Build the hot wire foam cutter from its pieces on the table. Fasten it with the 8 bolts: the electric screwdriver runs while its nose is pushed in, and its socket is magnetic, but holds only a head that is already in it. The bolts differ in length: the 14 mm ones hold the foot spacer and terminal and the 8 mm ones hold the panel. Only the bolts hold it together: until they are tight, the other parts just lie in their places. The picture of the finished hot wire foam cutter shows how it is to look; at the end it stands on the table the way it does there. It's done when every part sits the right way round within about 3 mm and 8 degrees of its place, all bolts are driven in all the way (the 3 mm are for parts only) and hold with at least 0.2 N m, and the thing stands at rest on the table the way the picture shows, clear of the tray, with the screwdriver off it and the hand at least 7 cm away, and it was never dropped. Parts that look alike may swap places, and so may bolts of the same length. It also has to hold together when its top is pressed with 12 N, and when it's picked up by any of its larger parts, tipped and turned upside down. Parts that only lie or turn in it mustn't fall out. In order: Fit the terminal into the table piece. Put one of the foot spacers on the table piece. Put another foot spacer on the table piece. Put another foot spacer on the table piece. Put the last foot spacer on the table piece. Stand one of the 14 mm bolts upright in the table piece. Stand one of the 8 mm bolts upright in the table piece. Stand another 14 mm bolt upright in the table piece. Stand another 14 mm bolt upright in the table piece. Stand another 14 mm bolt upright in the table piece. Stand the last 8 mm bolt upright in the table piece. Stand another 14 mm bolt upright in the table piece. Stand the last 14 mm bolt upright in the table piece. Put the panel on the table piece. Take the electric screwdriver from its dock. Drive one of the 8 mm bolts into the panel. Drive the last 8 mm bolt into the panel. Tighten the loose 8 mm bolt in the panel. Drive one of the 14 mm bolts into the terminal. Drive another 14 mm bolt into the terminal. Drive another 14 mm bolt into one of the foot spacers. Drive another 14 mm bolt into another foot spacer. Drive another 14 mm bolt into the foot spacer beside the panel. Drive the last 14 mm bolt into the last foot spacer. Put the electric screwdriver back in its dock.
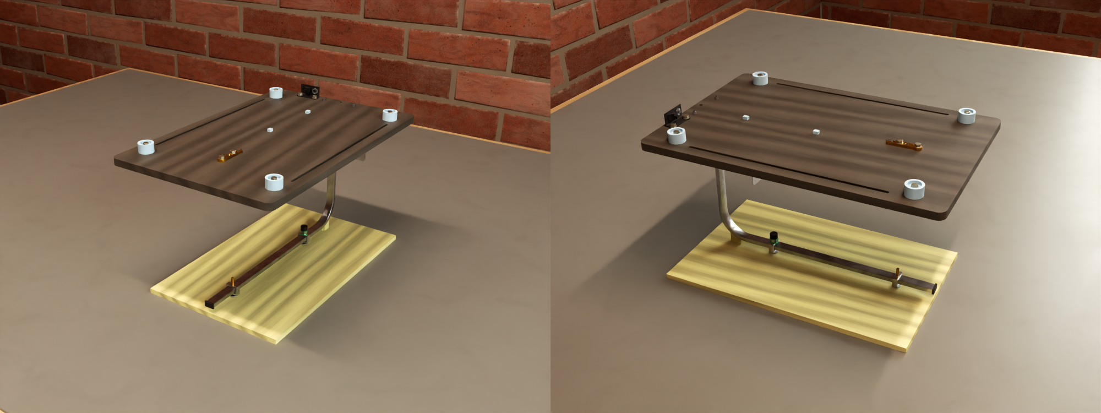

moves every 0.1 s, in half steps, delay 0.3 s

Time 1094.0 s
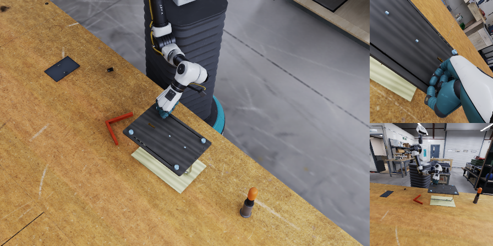C555 R501885532489599507436498423000t517537606i519554607m506543571r490540563l478540557e495864619

hold
Rm500501499
hold
hold
hold
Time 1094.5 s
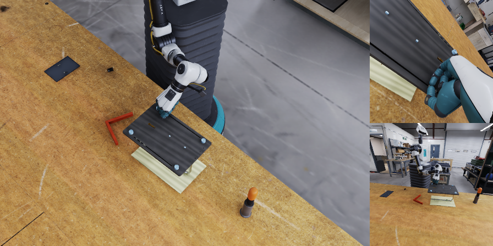C555 R501885533489599507436498423000t517537606i519553607m506544568r490541561l479540555e495864619

hold
hold
hold
hold
hold
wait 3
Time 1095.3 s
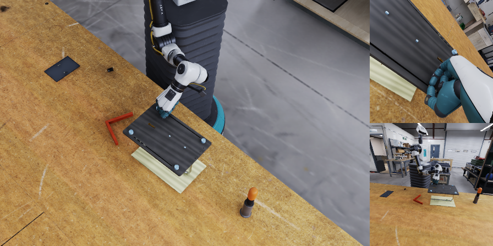C555 R501885533489599507436498423000t517537606i519553607m506544568r490541561l479540555e495864619

hold
hold
hold
hold
hold
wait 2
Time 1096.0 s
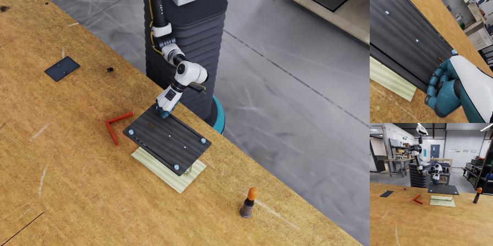C555 R501885533489599507436498423000t517537606i519553607m506544568r490541561l479540555e495864619

hold
hold
hold
Rt501502500
hold
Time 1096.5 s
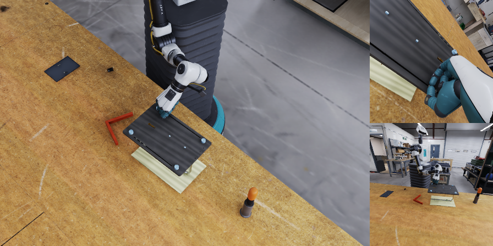C555 R501885533489599507436498423000t517537606i519553607m506544568r490541561l479540555e495864619

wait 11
Rt500501499
Ri500499500
Rt500499500i500501500
Rt500497500i500503500
Rt500496501i499504500
Rt500498500
hold
R502494502
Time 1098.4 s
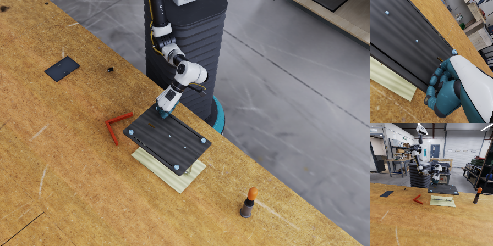C555 R501885533489599507436498423000t518536606i519555607m506544568r490541561l479540555e495864619

R502490502
R502482502i500502500m500500501r500500501l500500501
R500474502m500500502r500500502l500500502
R496464504m500500502
R493460509m500500502r500500502l500500502
